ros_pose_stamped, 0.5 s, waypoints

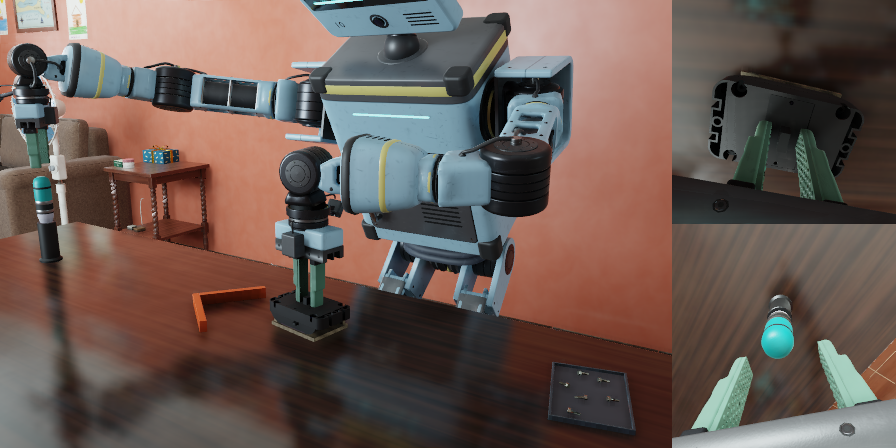R 512 -672 224, 0 0 -100, -70 -71 0, 60. L 485 32 52, 0 0 -100, 16 99 0, 24. Base. Camera 1237 604 414, -80 -55 -25, -57 82 -1
right_pose: {position: {x: 0.5118, y: -0.6723, z: 0.2238}, orientation: {x: -0.926, y: 0.378, z: 0.001, w: 0.001}}
right_gripper: {position: 0.0601}
left_pose: {position: {x: 0.4846, y: 0.0319, z: 0.0520}, orientation: {x: 0.080, y: 0.997, z: 0.000, w: 0.002}}
left_gripper: {position: 0.0240}
base: {forward: 0.0000, left: 0.0000, turn_left: 0.000}

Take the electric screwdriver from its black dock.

right_pose: {position: {x: 0.5118, y: -0.6723, z: 0.2239}, orientation: {x: -0.926, y: 0.378, z: 0.001, w: 0.001}}
left_pose: {position: {x: 0.4837, y: 0.0314, z: 0.0641}, orientation: {x: 0.081, y: 0.997, z: -0.001, w: 0.002}}
left_gripper: {position: 0.0239}
